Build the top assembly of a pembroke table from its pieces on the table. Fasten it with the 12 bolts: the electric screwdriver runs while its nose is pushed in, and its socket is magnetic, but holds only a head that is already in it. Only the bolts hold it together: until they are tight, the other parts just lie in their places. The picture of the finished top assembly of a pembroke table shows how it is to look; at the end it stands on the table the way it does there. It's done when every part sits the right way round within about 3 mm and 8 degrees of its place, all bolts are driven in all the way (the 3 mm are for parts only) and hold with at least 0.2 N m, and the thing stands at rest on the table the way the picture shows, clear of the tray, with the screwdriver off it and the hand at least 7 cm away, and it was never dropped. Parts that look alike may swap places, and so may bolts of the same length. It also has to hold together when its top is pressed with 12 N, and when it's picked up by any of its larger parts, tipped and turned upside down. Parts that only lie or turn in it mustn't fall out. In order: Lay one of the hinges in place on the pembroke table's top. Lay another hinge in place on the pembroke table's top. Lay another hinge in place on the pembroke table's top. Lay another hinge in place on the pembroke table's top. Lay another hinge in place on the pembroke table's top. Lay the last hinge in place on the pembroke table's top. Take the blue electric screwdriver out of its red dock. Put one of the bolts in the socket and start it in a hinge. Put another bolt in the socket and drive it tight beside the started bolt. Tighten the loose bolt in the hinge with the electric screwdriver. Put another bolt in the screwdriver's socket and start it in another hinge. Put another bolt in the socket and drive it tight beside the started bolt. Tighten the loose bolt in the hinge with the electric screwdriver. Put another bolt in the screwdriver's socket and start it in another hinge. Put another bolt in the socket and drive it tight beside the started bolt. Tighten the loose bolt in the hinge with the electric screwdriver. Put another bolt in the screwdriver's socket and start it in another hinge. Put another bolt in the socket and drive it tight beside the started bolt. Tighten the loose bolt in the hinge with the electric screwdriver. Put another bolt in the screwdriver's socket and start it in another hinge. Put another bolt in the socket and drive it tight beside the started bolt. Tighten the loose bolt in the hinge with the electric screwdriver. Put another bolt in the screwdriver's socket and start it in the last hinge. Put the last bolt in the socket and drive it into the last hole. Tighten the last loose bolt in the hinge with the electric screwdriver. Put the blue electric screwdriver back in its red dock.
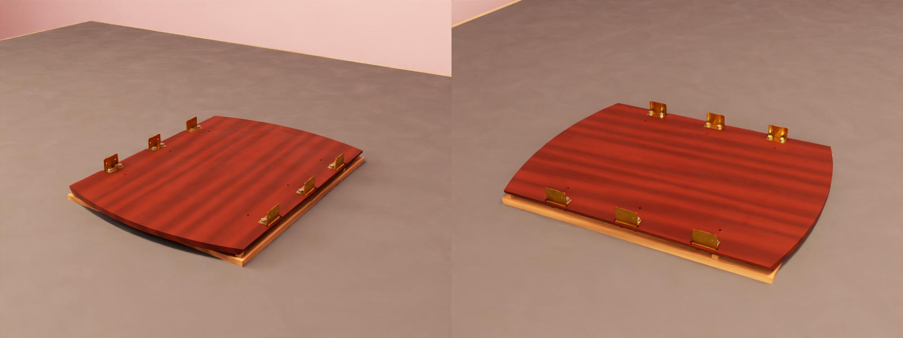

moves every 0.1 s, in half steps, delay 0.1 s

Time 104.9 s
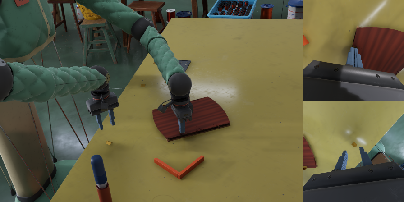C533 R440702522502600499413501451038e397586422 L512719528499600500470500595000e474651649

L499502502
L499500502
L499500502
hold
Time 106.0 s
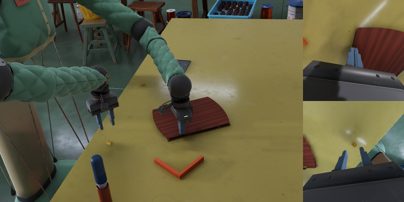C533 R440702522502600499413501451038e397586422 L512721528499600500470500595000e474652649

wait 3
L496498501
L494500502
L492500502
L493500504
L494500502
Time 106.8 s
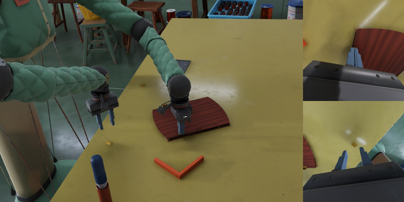C533 R440702522502600499413501451038e397586422 L511721528499600500470500595000e474652649

L494502500
L496502499
L498502501
hold
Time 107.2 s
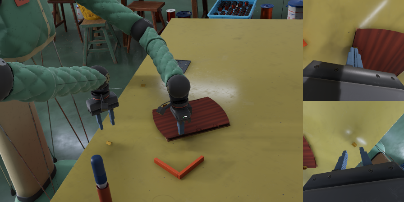C533 R440702522502600499413501451038e397586422 L511721528499600500470500595000e474652649

L498500501
L496500501
hold
hold
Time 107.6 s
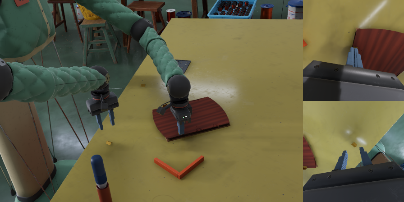C533 R440702522502600499413501451038e397586422 L511721528499600500470500595000e474652648

hold
hold
Le449560475
hold
hold
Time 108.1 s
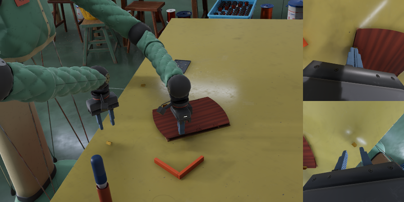C533 R440702522502600499413501451038e397586421 L511721527499600499470500595000e470656648

hold
hold
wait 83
R499498502500502500500 L499500502500500500514
R499500502500510500500
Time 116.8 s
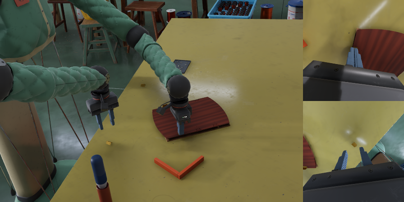C533 R440702522502600499413501451038e397586422 L511721527499600500470500595000e467660647

R497504503500522500500
R493510504500538500500
R491516505500554500500 L499494502
R491524505500568500500e490538501 L499488502
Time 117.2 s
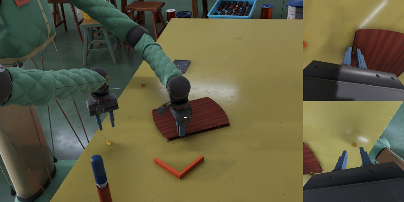C533 R439704522501600499404501471038e395589421 L511722527499600500470500595014e467660647

R489532505500576500500 L499482502
R489540505498578501500 L499480502
R491540505498570499500 L501480502500500500516
R491540505499558498500e490542507 L505476505
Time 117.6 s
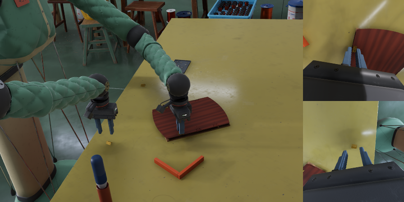C533 R436711523500600498403500525038e392599421 L511719528499600500470500595014e468660647

R493536504500540500500 L510472506
R497524505500522500500 L512470505
R499516502499510498500 L510472506
L507480504
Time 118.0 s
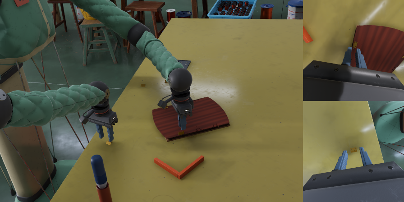C533 R435718523499600498413500550038e390606422 L513713528499600500470500596014e469658648

R498500501500500500500
R499498502 L499496502
hold
hold
hold
